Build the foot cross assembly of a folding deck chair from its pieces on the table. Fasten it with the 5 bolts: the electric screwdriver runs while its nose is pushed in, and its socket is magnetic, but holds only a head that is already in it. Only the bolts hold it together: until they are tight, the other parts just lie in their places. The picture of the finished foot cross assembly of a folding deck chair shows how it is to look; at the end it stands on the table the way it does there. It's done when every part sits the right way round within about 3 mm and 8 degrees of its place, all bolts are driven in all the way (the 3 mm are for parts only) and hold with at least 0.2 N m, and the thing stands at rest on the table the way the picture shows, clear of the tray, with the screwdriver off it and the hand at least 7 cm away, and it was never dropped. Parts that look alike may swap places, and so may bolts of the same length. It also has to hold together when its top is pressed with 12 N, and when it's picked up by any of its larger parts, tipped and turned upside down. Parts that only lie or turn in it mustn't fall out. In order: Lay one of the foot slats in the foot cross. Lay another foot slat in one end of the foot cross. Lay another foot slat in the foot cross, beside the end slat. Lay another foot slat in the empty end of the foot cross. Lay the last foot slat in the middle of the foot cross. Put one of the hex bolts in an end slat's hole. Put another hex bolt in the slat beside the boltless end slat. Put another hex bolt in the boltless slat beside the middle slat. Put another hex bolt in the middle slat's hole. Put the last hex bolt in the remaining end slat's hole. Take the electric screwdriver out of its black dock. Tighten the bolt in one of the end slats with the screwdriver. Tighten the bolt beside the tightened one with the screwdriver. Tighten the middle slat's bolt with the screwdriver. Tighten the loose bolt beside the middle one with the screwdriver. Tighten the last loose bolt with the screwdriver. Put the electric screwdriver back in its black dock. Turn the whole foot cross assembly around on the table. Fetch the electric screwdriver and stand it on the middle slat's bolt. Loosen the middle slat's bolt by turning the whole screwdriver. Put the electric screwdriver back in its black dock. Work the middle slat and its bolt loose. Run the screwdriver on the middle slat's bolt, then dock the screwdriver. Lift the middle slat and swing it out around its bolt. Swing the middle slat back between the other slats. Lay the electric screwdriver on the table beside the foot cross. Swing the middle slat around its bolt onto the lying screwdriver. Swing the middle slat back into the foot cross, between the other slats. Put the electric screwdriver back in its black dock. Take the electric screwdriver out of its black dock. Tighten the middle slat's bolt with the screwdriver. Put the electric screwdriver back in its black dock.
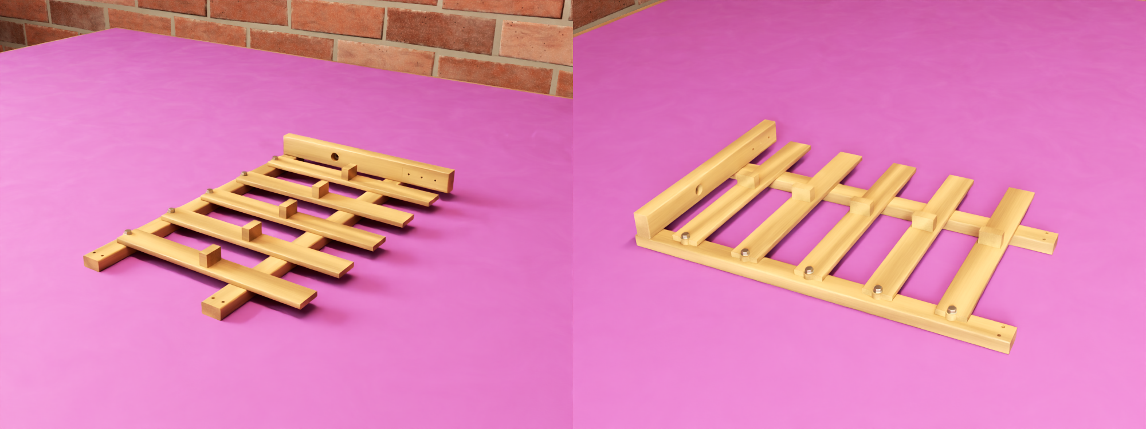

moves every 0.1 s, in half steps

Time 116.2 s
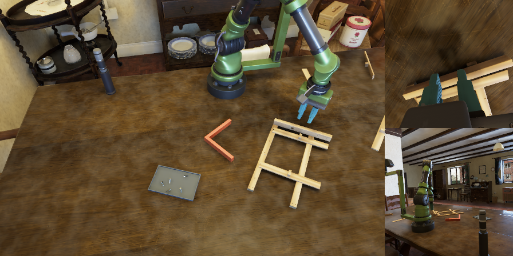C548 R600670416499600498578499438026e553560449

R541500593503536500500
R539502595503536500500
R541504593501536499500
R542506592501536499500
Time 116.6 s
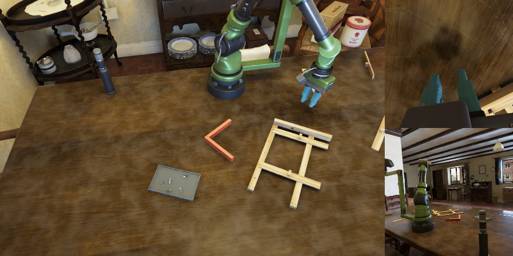C548 R608670434499600499561500421026e557559456

R541504593501536499500
R539504592501536499500
R541502591501536499500
R541502591501536499500
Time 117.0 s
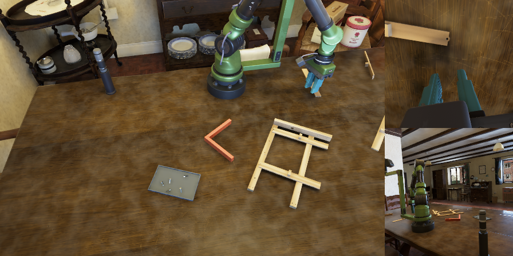C548 R618671457499600499534500406026e563559462

R539504589501534499500e532510514
R537508583501532499500e534516501
R530518570501530499500e537520493
R524526555501524499500e540522490
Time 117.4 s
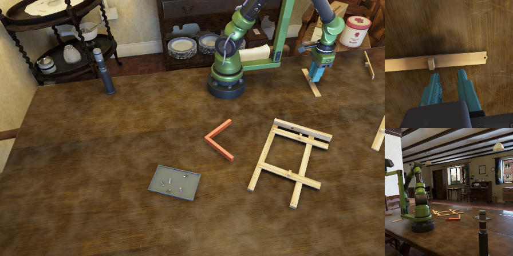C548 R626674475500600500510500401026e571562463

R516532535501514499500e536524489
R508532520500508500500e530522485
R504528510
R501522504
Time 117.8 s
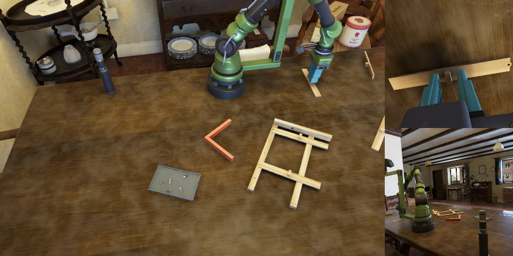C548 R628680481500600500503500400026e578567461

R500514500e508510488
R500506500
R500502500
hold
